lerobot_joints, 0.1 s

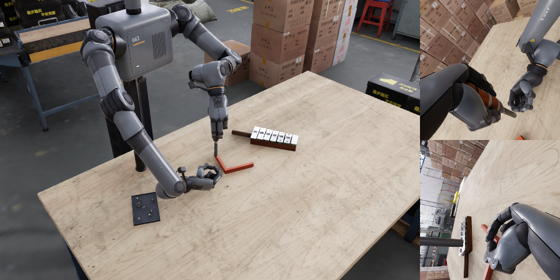R joints 64 37 -118 45 -136 -64 -24, 551 -85 78, -32 94 9, 82 32 -47, 0, tips 17 41 107, 24 51 108, 6 44 69, -13 42 61. L joints 49 26 -53 107 37 -78 33, 549 -72 238, 0 4 -100, -76 65 3, 21, tips 16 -27 123, 25 -65 124, 6 -65 125, -14 -43 56. Torso joints 702. Base. Camera 1245 -891 991, -53 60 -59, 75 66 -1
{"right_j1.pos": 63.5, "right_j2.pos": 36.8, "right_j3.pos": -118.2, "right_j4.pos": 45.3, "right_j5.pos": -136.4, "right_j6.pos": -63.7, "right_j7.pos": -24.0, "right_grip.pos": 0, "right_thumb_x.pos": 16.7, "right_thumb_y.pos": 40.7, "right_thumb_z.pos": 107.2, "right_index_x.pos": 24.3, "right_index_y.pos": 51.2, "right_index_z.pos": 108.3, "right_middle_x.pos": 5.6, "right_middle_y.pos": 44.0, "right_middle_z.pos": 68.5, "right_ring_x.pos": -13.4, "right_ring_y.pos": 41.7, "right_ring_z.pos": 60.9, "left_j1.pos": 49.4, "left_j2.pos": 26.2, "left_j3.pos": -53.0, "left_j4.pos": 107.0, "left_j5.pos": 37.4, "left_j6.pos": -77.7, "left_j7.pos": 33.1, "left_grip.pos": 22, "left_thumb_x.pos": 16.5, "left_thumb_y.pos": -27.1, "left_thumb_z.pos": 123.4, "left_index_x.pos": 25.2, "left_index_y.pos": -65.2, "left_index_z.pos": 123.9, "left_middle_x.pos": 5.6, "left_middle_y.pos": -64.8, "left_middle_z.pos": 124.7, "left_ring_x.pos": -13.5, "left_ring_y.pos": -42.6, "left_ring_z.pos": 56.5, "t1.pos": 702.3, "forward.pos": 0.0, "left.pos": 0.0, "turn_left.pos": 0.0}

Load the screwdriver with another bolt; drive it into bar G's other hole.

{"right_j1.pos": 63.5, "right_j2.pos": 36.8, "right_j3.pos": -118.2, "right_j4.pos": 45.3, "right_j5.pos": -136.1, "right_j6.pos": -63.6, "right_j7.pos": -23.0, "right_grip.pos": 0, "right_thumb_x.pos": 18.8, "right_thumb_y.pos": 47.7, "right_thumb_z.pos": 104.2, "right_index_x.pos": 24.3, "right_index_y.pos": 45.2, "right_index_z.pos": 105.3, "right_middle_x.pos": 5.6, "right_middle_y.pos": 44.0, "right_middle_z.pos": 68.6, "right_ring_x.pos": -13.4, "right_ring_y.pos": 41.7, "right_ring_z.pos": 61.0, "left_j1.pos": 49.0, "left_j2.pos": 27.2, "left_j3.pos": -52.5, "left_j4.pos": 108.1, "left_j5.pos": 38.0, "left_j6.pos": -77.8, "left_j7.pos": 32.5, "left_grip.pos": 7, "left_thumb_x.pos": 19.9, "left_thumb_y.pos": -58.2, "left_thumb_z.pos": 111.4, "left_index_x.pos": 25.2, "left_index_y.pos": -51.2, "left_index_z.pos": 118.9, "left_middle_x.pos": 5.6, "left_middle_y.pos": -48.0, "left_middle_z.pos": 116.8, "left_ring_x.pos": -13.4, "left_ring_y.pos": -42.3, "left_ring_z.pos": 56.8, "t1.pos": 702.4, "forward.pos": 0.0, "left.pos": 0.0, "turn_left.pos": 0.0}
